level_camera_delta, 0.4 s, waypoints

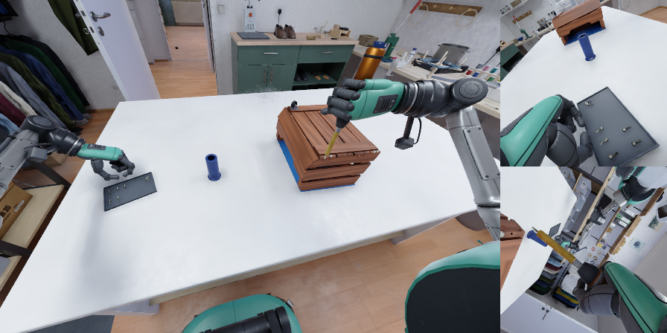R 188 181 391, -60 19 78, -79 1 -61, 0, tips 34 64 102, 20 39 66, 6 38 66, -9 34 62, -22 32 59. L -413 461 353, 11 97 -20, -87 0 -49, 2, tips 17 -35 107, 18 -59 108, 6 -43 74, -10 -40 66, -21 -39 59. Base. Head -14 37. Camera 1243, 3 74 68, 100 -4 0

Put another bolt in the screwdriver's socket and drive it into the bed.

R510499502514515491500t500500500i500508490m500510493r498510493l500507489 L500500500500500500501t500500500i500500500m500500500r500500499l500500500 B500500500
